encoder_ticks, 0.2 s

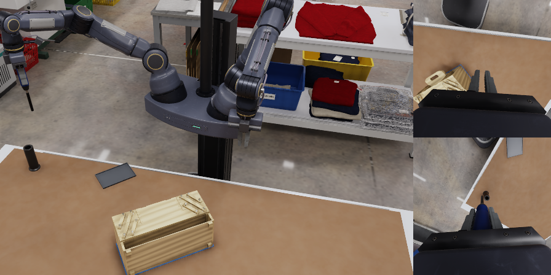R joints 55 43 73 51 -64 105 29, 492 -516 410, 1 0 -100, 62 78 0, 30. L joints -8 3 -23 116 -21 58 11, 345 329 313, 0 -1 -100, -26 97 -1, 11. Torso joints 593. Base. Camera 1387 686 1186, -71 -34 -62, -44 90 2
2673,2539,2882,2627,1315,3245,2374,30,1958,2084,1789,3369,1807,2704,2176,11,593,0,0,2048

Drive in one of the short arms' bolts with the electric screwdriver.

2672,2538,2882,2626,1314,3246,2374,0,1958,2083,1789,3369,1807,2704,2175,11,593,-1,-2,2076
